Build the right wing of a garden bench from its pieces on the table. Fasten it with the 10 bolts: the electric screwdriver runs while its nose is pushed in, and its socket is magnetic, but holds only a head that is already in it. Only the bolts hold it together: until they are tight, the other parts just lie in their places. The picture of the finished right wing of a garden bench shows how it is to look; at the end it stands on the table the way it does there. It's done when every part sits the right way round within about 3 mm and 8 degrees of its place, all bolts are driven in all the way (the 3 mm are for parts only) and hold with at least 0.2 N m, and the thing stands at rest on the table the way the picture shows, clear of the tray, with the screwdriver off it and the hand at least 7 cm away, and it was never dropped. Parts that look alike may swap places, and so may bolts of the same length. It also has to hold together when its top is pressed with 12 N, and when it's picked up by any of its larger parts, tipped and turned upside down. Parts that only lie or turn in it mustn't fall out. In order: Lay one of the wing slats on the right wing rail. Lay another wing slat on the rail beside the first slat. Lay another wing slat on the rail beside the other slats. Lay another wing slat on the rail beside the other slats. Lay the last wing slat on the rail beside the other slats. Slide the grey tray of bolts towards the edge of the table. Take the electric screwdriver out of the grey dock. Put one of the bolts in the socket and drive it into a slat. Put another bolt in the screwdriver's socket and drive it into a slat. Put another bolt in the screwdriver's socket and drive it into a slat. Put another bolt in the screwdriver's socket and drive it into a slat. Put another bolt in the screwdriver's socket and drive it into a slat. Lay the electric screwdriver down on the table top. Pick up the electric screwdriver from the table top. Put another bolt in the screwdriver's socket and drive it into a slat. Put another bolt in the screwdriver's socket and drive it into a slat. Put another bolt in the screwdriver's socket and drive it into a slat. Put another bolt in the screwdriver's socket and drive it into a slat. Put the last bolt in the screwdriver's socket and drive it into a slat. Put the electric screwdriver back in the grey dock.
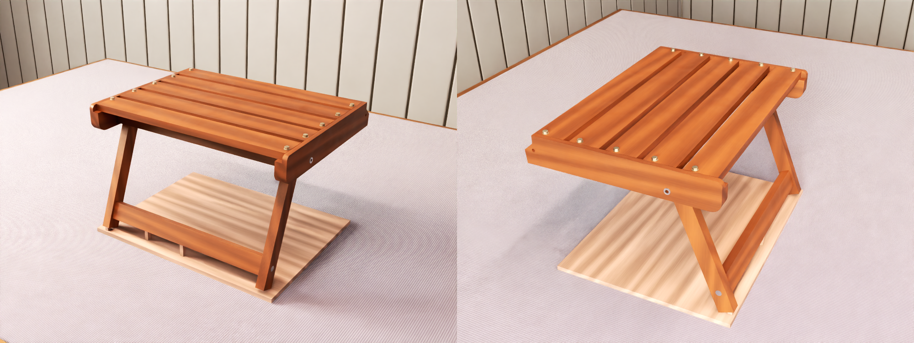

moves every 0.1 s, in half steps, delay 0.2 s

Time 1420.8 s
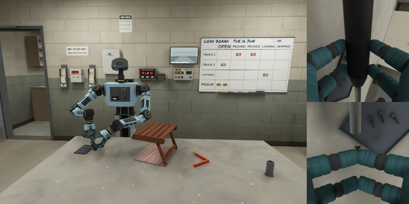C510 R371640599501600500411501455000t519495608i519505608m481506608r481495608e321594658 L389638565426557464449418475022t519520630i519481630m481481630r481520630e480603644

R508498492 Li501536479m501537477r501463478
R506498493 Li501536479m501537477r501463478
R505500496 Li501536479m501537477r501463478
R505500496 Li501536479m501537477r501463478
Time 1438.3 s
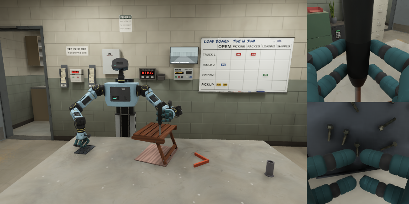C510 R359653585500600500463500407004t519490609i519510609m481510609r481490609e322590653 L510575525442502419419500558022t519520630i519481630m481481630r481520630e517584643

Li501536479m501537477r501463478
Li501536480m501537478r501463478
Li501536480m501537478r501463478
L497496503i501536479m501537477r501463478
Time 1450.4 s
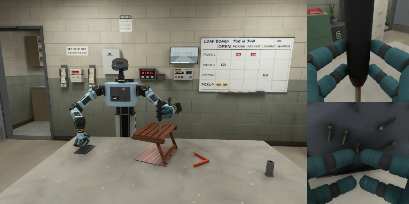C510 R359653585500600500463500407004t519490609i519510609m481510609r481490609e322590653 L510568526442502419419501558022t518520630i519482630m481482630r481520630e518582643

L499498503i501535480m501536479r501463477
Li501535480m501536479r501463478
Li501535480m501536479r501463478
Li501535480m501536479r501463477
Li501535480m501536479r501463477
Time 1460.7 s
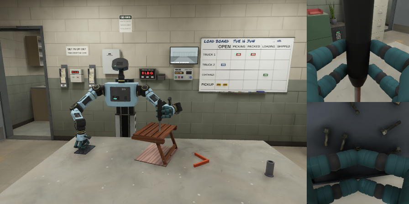C510 R359656585500600500464500407000t519495608i519505608m481506606r481494606e323591653 L510569526442501419419501558022t518520630i519481630m481481630r481520630e518582642

R497490503t500503498i500496497m500497499 Li501535480m501536479
R497488503i500495496m500495498r500504498 Li501535480m501536479
R499488503t500504498i500494496m500495497r500505497 Li501535480m501536479
Rm500495497 Li501535480m501536479
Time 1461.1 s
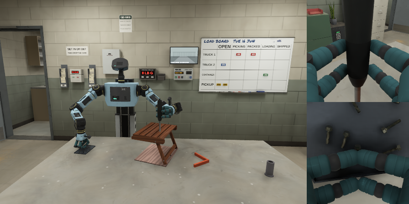C510 R359655585500600500464500407000t519495608i519505608m481507607r481494607e323591653 L510569526442501419419501558022t518520630i519481630m481481630r481520630e518582642

Li501535480m501536479
Li501535480m501536479
Li501535480m501536479
Li501535480m501536479
Li501535480m501536479
Li501535480m501536479
Li501535480m501536479
Li501535480m501536479
Li501535480m501536479
Li501535480m501536479
Li501535480m501536479
Li501535480m501536479
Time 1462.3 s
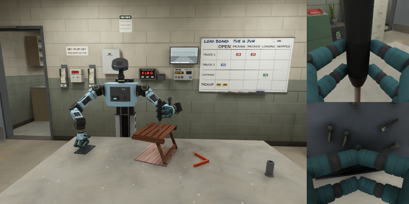C510 R359654585500600500464500407000t519496608i519505608m481506607r481494607e323590653 L510569526442502419419501558022t518520630i519481630m481481630r481520630e518582642

Li501535480m501536479
Li501535480m501536479
Lm501536479
Lm501536479
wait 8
Lr501463478
hold
Ri500494495
hold
hold
hold
hold
hold
hold
L497496503
R499494503 L489496505503500501500
R499488503 L476496510506502504500
R499476503 L455496517511502506500
R499468503499502498500 L433496521517504510500
R501462508500506500500 L412494528522506512500
R505462513500514500500 L395494533526508515500e512508519
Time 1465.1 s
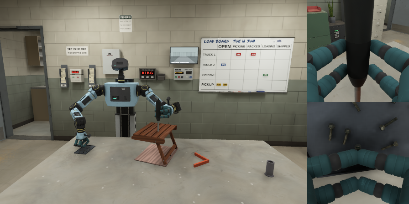C510 R359652585500600500464500407000t519496608i519505608m481506607r481494607e322590653 L505569527441504419419496559022t518520630i519481630m481481630r481520630e519584645

R510466520500522500500 L385494537530508516500
R513472527500530500500 L382496539531508517500
R518480534500538500500 L382496539533506517500
R521484539500542500500 L381496537533506517500
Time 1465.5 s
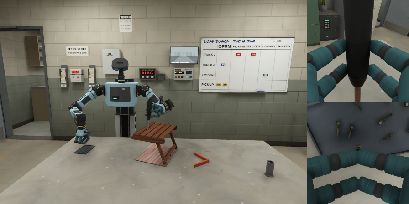C510 R360646587500600500456500410000t519496608i519505608m481506607r481494607e320589654 L488568532438511423422480560022t518520630i519481630m481481630r481520630e521585648

R522486538500544500500 L379496537533506517500
R521488541502546499500 L381496537533504517500
R522488538502546499500 L385506537533504517500
R522488538502546499500 L391518535535502516500
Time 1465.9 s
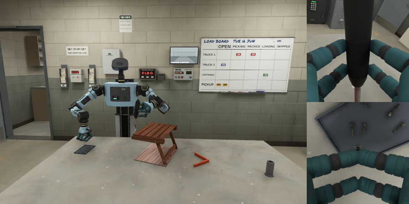C510 R363643593500600500438500422000t519496608i519505608m481506607r481494607e319590656 L470568537435519427426463557022t518520630i519481630m481481630r481520630e521585648

R523488534500542500500 L399538533534502514500
R522488528500538500500e502506504 L406556530534502514500
R522490517500530500500 L412572528535500511500
R518494508500522500500 L418580526535500511500
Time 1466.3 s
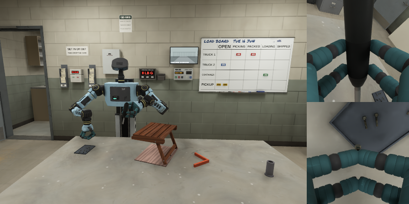C510 R367641599500600500417500444000t519496608i519505608m481506607r481494607e319593659 L449573543431528433432444547022t518520630i519481630m481481630r481520630e516587644

R513496499 L421582524535498511500
R509496496500506500500 L424584525535498511500
L422584526535498511500e458524492
R502498499 L421584524535498511500
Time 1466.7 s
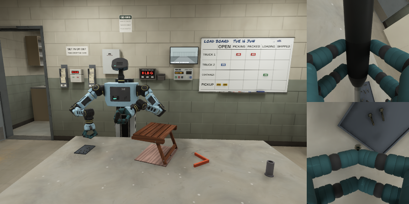C510 R370640600500600500411500454000t519496608i519505608m481506607r481494607e320593658 L434587547429536439436430533022t518520630i519481630m481481630r481520630e510591643

L421584524534498510500
L420586527534496510500
L422586526535494507500
R501498502 L422586526535494507500
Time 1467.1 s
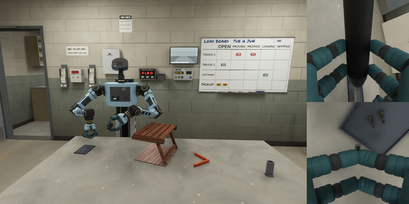C510 R370640600500600500411500455000t519496608i519505608m481506607r481494607e321593658 L421602550427543447441421517022t518520630i519481630m481481630r481520630e501596642

L424588525535492507500
L424588525535492507500i500536479
L425586527535492505500e435508495
L427580528533494506500
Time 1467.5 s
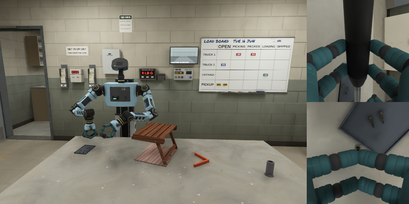C510 R370640600500600500411500455000t519496608i519505608m481506607r481494607e321593658 L409616554427550453444417500022t518520630i519481630m481481630r481519630e493599642

L435568531528494504500
L444556536521496504500
L457540537514498503500
L472526536
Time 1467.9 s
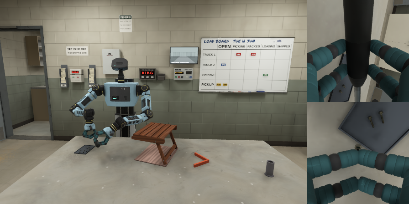C510 R370640600500600500411500455000t519496608i519505608m481506607r481494607e321593658 L394632559427556461448417479022t519520630i519481630m481481630r481520630e481601642

L484514528
L490506522
hold
hold
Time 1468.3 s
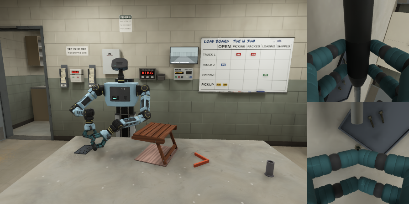C510 R370640600500600500411500455000t519496608i519505608m481506607r481494607e321593658 L389637564426557464449418475022t519520630i519481630m481481630r481520630e479603644

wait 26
Rt500504497i500492494m500494496r500506496
R502498499i500492493m500493495r500507495
R503500497
R506500493
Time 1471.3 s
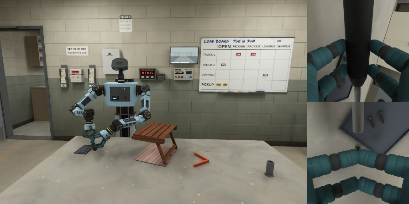C510 R370640600500600500411500455000t519496608i519505608m481506607r481495607e321593658 L389638565426557464449418475022t519520630i519481630m481481630r481520630e479603644

R508500492
R507500491
R507500491
R506500493
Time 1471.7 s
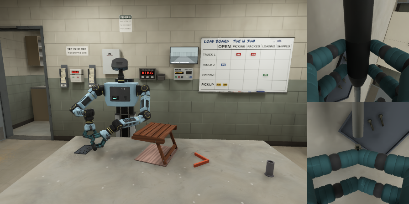C510 R371640598500600500411500455000t519496608i519505608m481506607r481495607e322593657 L389638565426557464449418475022t519520630i519481630m481481630r481520630e479603644

R505498496
R505498496
R505498496
R505498496
